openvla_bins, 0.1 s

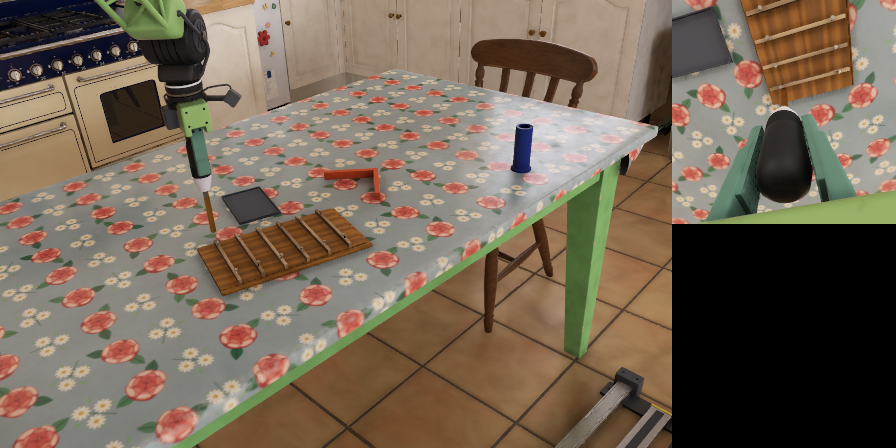R -250 -101 1105, 7 86 51, 44 43 -79, 36. Base. Camera 633, -7 -86 -50

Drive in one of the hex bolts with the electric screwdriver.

128 129 128 127 128 127 0 128 128 128
